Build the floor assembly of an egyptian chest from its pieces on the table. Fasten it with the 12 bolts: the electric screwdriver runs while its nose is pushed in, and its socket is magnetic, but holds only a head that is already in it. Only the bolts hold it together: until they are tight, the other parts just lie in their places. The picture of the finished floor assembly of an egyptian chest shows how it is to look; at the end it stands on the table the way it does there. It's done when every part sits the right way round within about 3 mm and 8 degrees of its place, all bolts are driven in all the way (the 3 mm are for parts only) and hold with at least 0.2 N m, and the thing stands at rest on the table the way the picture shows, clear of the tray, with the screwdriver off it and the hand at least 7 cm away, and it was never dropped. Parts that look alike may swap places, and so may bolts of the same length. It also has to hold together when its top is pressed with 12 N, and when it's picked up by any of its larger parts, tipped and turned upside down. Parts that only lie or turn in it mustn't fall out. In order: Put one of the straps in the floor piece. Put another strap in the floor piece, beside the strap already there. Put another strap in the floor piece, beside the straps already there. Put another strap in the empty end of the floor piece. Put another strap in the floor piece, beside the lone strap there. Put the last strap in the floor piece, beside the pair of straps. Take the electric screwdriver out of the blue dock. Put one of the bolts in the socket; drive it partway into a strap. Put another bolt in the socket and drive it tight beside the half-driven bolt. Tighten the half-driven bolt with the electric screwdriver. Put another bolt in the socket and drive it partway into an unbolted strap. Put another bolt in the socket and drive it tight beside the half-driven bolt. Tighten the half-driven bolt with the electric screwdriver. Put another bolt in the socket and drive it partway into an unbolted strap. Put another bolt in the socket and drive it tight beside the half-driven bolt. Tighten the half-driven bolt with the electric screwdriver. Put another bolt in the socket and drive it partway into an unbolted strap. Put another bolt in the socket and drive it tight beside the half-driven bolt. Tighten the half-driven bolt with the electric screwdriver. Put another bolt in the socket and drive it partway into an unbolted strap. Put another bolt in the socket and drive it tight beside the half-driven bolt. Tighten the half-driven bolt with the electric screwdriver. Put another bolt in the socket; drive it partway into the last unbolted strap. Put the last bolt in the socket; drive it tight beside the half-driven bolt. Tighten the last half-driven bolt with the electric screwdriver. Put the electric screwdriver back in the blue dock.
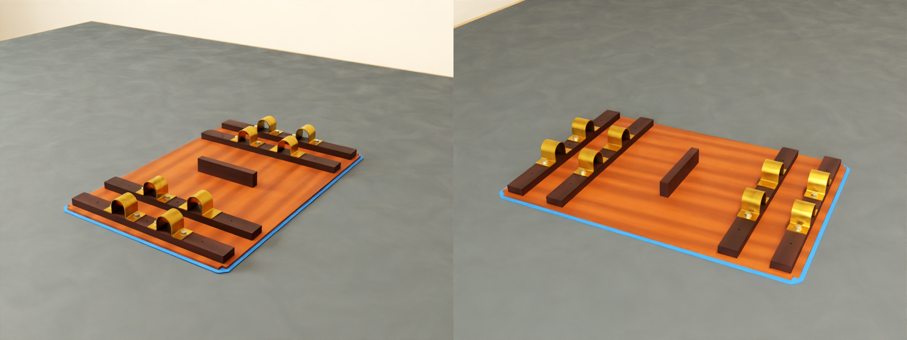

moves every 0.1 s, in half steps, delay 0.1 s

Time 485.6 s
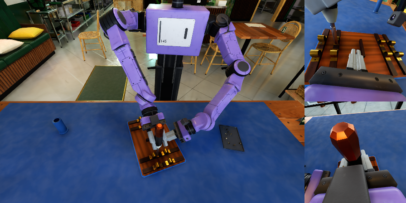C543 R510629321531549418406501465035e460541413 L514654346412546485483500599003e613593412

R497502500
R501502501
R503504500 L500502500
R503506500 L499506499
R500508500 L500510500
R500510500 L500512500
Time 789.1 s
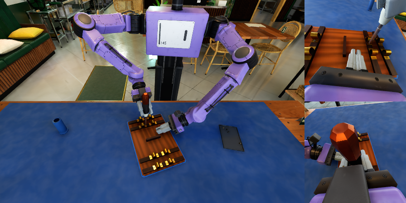C543 R496629364530550419406499465035e418550436 L509657360412545485484500599004e606571401

hold
R500508500
R500508500
R500510500
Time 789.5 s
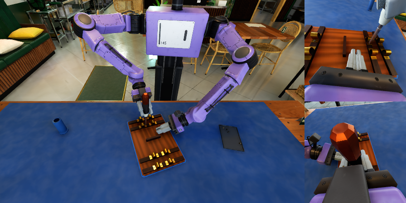C543 R496629365530550419406499465035e418550435 L509657360412545485484500599004e606571401

R500510500
R499512499
R499512499
R499512499
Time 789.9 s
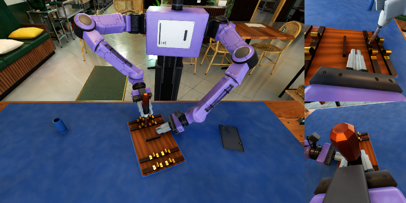C543 R496630364530550419406499465035e418551435 L509657361412545485484500599004e606571401

hold
R500512500
R501510499
hold
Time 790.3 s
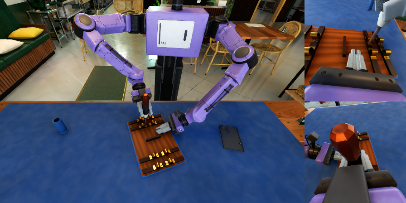C543 R495631364530550419406499465035e418551435 L509657361412545486484500599004e606571401

hold
hold
hold
R501508499
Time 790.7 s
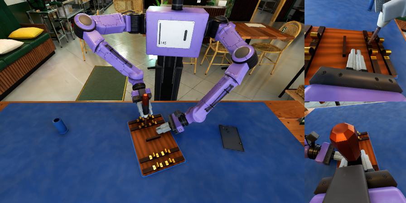C543 R495631364530550419406499465035e419551435 L509657361412545486484500599004e606571401

hold
hold
hold
hold
